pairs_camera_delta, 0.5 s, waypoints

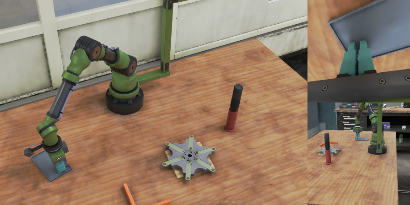R -355 245 1600, 5 71 71, -50 -60 63, 8. Camera 1290, 3 -73 -68

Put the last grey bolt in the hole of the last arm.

position x=+147 y=-65 z=-48 rotation rx=-11.4 ry=-11.9 rz=-6.3 grip=-8
